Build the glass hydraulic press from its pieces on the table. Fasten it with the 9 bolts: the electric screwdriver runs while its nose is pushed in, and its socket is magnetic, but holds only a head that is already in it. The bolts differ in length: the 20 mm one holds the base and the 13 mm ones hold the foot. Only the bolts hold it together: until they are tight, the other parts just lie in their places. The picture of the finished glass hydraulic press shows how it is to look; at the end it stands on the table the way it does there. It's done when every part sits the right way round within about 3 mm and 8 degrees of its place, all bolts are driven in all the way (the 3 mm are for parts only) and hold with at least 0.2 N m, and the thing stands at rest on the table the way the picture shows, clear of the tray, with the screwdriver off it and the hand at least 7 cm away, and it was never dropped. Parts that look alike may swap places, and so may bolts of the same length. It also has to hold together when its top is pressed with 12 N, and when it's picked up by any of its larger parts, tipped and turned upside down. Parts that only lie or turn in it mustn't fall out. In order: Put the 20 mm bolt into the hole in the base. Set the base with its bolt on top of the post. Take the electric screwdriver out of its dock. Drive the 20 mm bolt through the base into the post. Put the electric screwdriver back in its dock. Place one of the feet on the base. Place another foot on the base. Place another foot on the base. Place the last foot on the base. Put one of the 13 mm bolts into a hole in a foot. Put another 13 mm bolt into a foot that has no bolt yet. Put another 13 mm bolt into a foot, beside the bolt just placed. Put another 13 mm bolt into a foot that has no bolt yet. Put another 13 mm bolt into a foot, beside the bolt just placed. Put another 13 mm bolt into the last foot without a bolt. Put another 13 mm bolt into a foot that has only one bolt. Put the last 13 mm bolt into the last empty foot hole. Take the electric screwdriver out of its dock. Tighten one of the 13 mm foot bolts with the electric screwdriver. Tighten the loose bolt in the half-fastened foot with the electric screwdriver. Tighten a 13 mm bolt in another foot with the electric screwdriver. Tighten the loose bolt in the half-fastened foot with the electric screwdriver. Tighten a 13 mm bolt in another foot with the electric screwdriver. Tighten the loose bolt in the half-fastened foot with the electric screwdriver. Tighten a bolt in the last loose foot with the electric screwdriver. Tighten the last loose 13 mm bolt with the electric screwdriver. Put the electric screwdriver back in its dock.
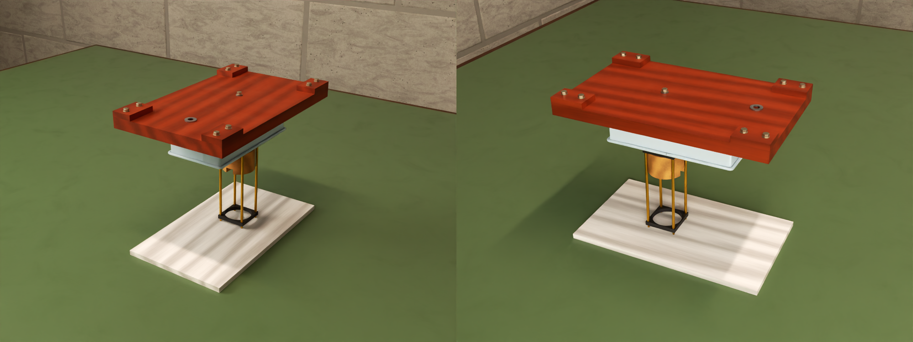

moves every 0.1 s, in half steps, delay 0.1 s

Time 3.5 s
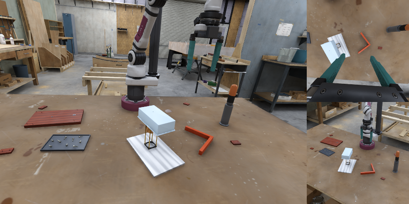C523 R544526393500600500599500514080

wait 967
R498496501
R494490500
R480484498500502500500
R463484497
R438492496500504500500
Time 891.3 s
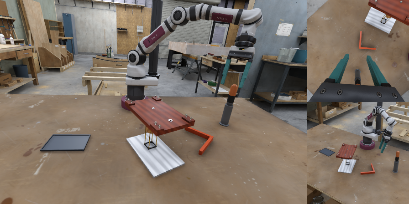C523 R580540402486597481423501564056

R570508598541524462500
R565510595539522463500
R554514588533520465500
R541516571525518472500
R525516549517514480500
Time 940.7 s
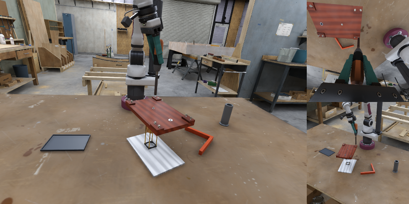C523 R506523402530594517452499587029

hold
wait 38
R498496499
R495492497500502500500
R484486490500506500500
R469478480500512500500
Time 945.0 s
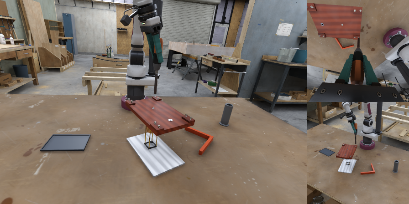C523 R505522402531594517453499588029

R446480466500522500500
R429488453500530500500
R426498449500530500500
R429508453501528502500
R445512462499522502500
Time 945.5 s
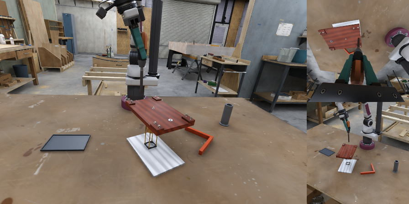C523 R489519392534593511473499596029

R465510475499514502500
R486506488498508501500
hold
R498500501500500500500
hold
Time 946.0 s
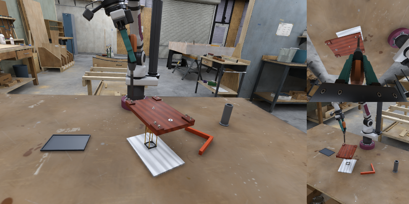C523 R483521387535594507482500598029

hold
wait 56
R496500499
R494504500
R489508499
R489508499
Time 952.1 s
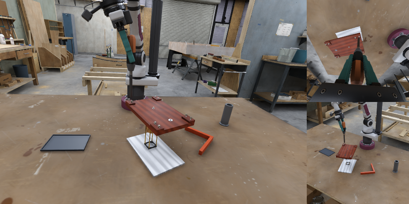C523 R482522387535594507482499598029

R492506500
hold
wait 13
R500500500
R500504500
R500504500
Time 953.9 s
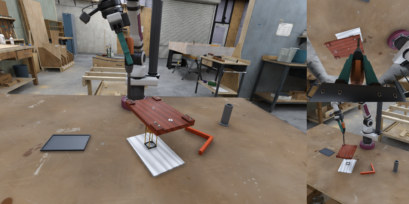C523 R481523387535594507482499598029

R500502500
R500504500
hold
R500502500
R500504500
